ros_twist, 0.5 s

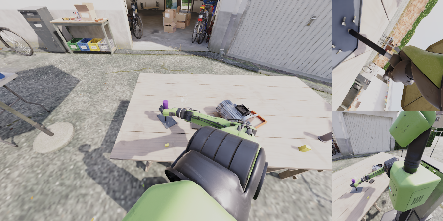R 486 -448 123, 92 -38 -12, 37 92 -9, 0, tips 11 60 118, 20 49 119, 5 44 75, -9 36 66. Base. Head -48 50. Camera 102 -58 720, 43 -48 -77, -74 -67 0

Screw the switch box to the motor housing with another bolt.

twist: {linear: {x: 0.028, y: -0.010, z: 0.001}, angular: {x: -0.01, y: 0.00, z: -0.12}}
gripper: {position: 0.000}
thumb: {thumb_x: 0.000, thumb_y: 0.000, thumb_z: 0.000}
index: {index_x: 0.000, index_y: 0.000, index_z: 0.000}
middle: {middle_x: 0.000, middle_y: 0.000, middle_z: 0.000}
ring: {ring_x: 0.000, ring_y: 0.000, ring_z: 0.000}
cmd_vel: {linear: {x: 0.000, y: 0.000}, angular: {z: 0.000}}
head: {pan: 0.00, tilt: 0.00}
